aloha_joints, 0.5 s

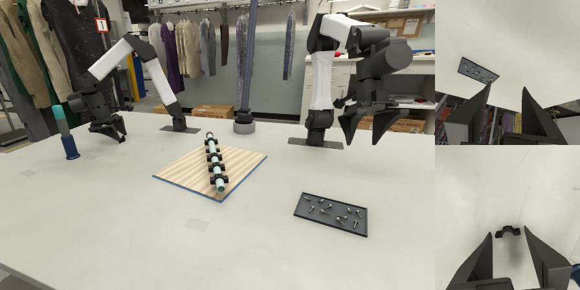R joints -47 18 107 63 88 23, 256 -472 27, -7 14 -99, 94 35 -2, 64. L joints -23 -13 116 53 88 -4, 313 402 126, 40 13 -91, -31 95 0, 61. Camera 971 268 381, -84 -35 -41, -37 93 -4
[-0.396, -0.233, 2.027, 0.918, 1.533, -0.073, 0.82, -0.812, 0.321, 1.874, 1.101, 1.528, 0.402, 0.85]

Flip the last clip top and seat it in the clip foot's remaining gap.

[-0.396, -0.233, 2.027, 0.918, 1.533, -0.073, 0.82, -0.667, -0.074, 2.277, 0.682, 1.760, 0.507, 0.84]
